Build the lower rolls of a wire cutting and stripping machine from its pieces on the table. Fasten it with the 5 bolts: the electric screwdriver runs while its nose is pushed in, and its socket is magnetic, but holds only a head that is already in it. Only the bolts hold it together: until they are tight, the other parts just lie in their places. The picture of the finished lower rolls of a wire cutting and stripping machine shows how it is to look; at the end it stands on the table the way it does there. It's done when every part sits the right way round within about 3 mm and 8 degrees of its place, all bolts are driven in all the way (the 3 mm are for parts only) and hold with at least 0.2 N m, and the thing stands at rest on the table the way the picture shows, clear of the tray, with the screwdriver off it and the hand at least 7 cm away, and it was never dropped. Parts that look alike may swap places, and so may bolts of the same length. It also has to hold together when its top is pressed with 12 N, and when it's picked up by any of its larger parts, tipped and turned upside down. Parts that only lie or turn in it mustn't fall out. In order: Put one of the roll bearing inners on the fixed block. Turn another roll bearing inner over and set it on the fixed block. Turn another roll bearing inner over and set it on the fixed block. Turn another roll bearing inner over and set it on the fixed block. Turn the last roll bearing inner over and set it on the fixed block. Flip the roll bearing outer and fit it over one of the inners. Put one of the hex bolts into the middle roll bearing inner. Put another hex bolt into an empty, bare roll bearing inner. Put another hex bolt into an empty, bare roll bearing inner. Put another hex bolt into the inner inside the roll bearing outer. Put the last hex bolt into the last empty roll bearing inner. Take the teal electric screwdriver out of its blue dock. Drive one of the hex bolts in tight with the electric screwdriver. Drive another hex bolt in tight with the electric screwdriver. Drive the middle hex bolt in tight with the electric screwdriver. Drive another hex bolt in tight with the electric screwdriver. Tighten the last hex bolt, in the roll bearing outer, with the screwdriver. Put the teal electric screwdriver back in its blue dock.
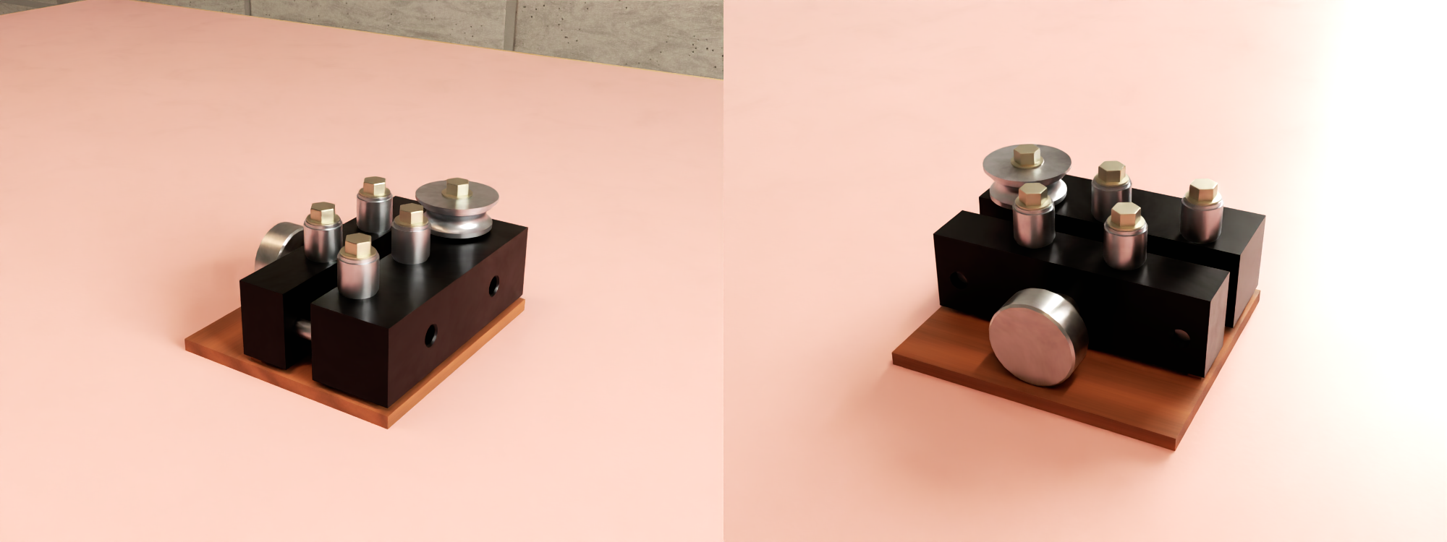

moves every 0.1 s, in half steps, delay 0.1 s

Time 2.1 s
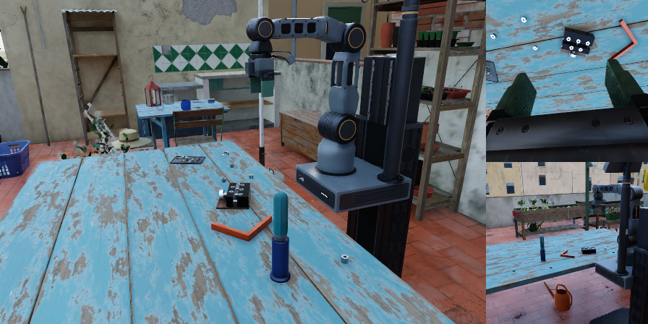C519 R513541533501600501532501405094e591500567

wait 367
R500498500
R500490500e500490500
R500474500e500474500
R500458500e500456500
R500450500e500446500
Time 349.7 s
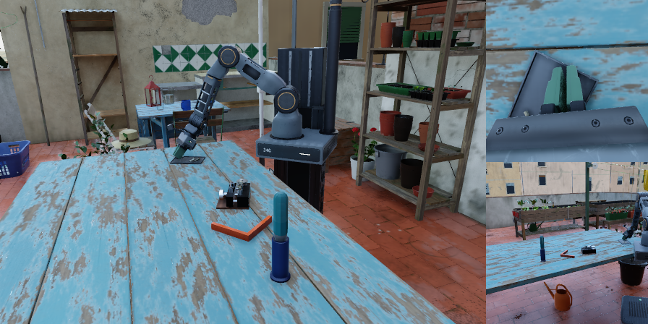C519 R417627638445579472455500589005e486514644

R498504496498500500512
hold
hold
hold
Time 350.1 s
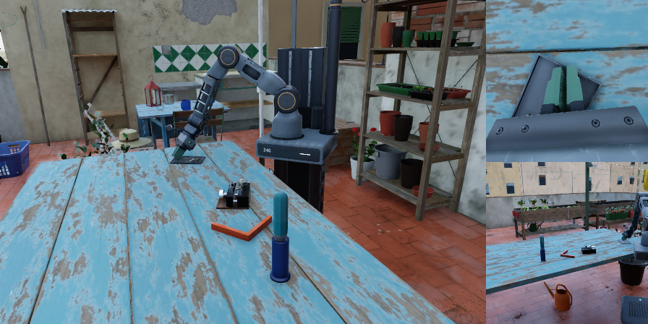C519 R416627637445579472455501589005e485515644

hold
hold
R498492500
R498482502
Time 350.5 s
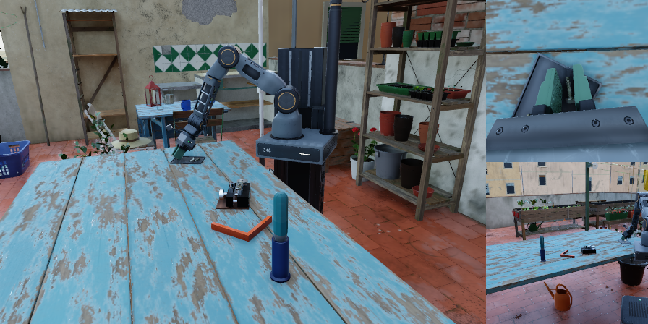C519 R416627637445579472455501589017e485515644

R502480502497498506500
R506484505493494513500
R507488507487492523500
R509488511485492529500
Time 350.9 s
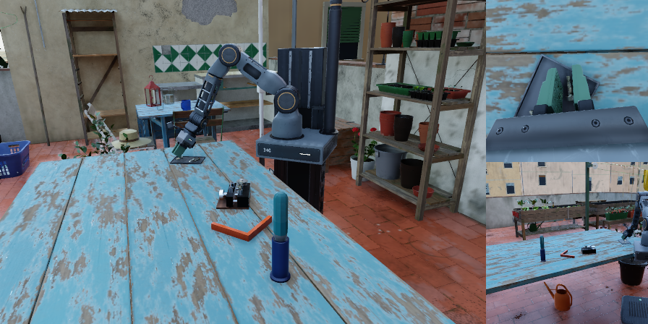C519 R416624638443576469453501588017e487513645

R511490511482490532500
R511488509480490532500
R511490507483490528500
R509490507485492525500
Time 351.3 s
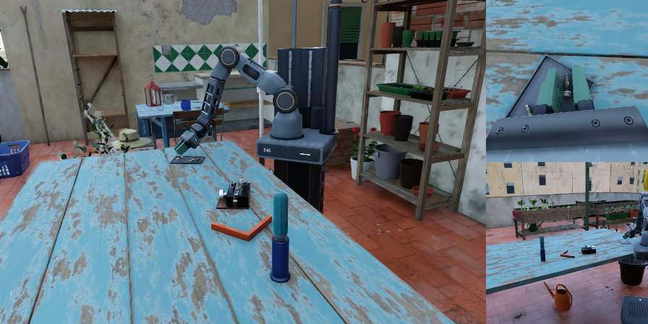C519 R418621640431557456447501585017e487516651

R506494505490496517500
hold
hold
hold
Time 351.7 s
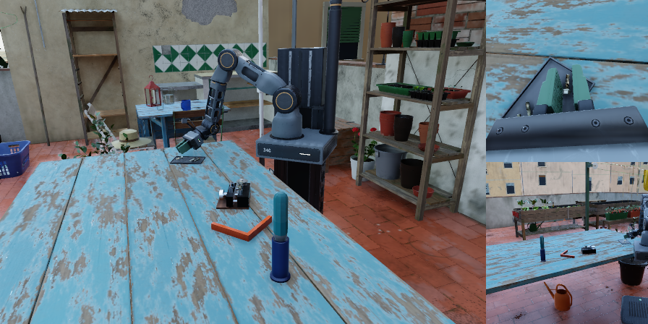C519 R420620641426545450445500583017e486518655

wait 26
R502500500500500500504
R502502498
R502506496500498500500
R503510494500498500497
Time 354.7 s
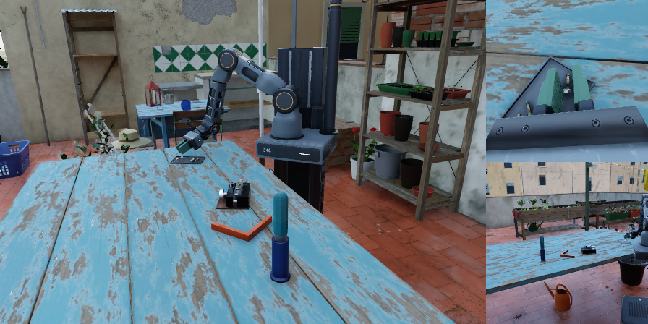C519 R420620641426545450445500583021e486518655

R503508494
R503508494
R502508496
R502510498
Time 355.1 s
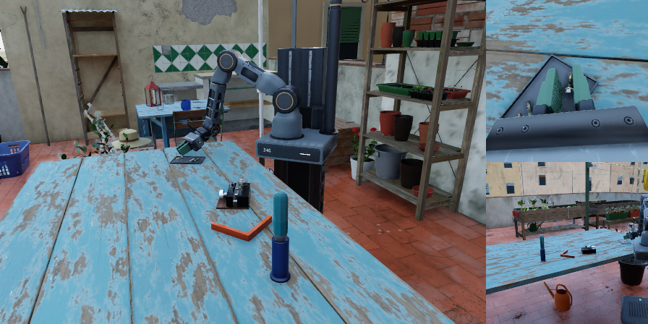C519 R421622639426545450444500583018e485520655

R502510498
R502510500
R500510500
R498508502
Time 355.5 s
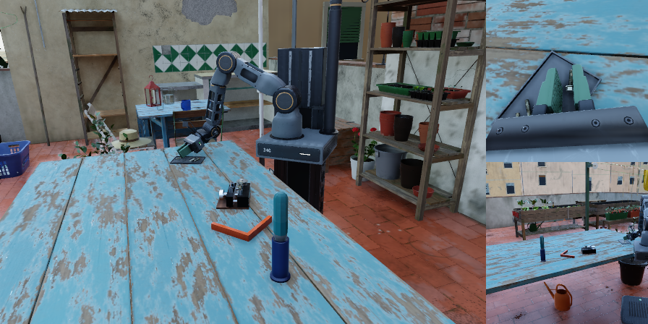C519 R421624639426545450444500583018e484521655

R498508500
R500506500
R500506500
R500504500
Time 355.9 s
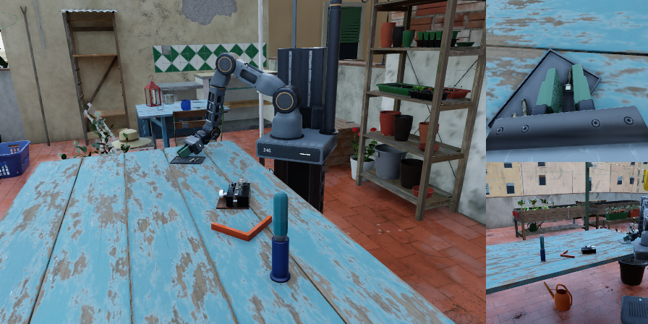C519 R421625639426545450444500583018e483523656

R500504500
R500504500
R500500500
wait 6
R500500500500500500490
hold
hold
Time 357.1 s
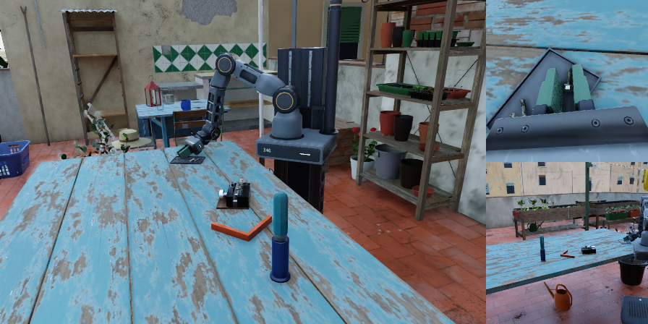C519 R421626639426545450444500583018e483523656

hold
hold
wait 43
R500498498
R500482498
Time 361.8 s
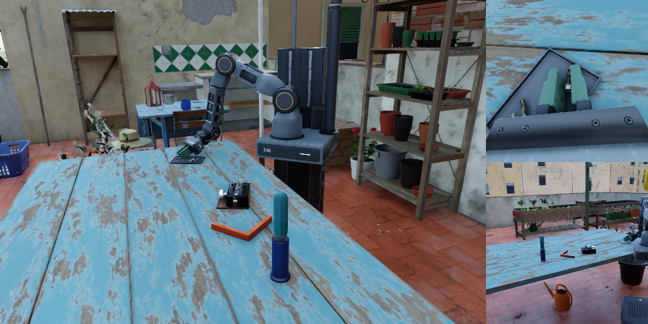C519 R421626639426545450444500583014e483523656

R502462496498498500500
R513446473492492497500
R524440446485484494500
R532448425481478488500
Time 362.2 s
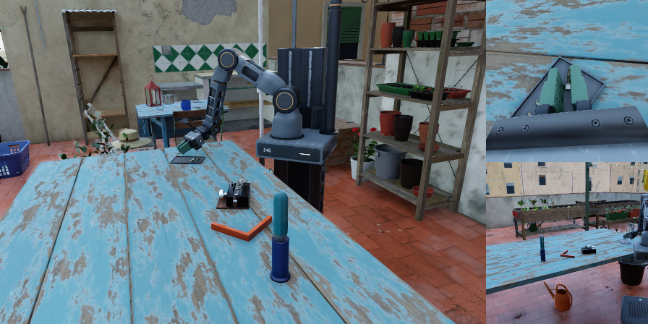C519 R422618636429544446441504581014e486518654

R537462418480474484500
R539476418480472480500
R541484422480472478500
R540488428482472478500
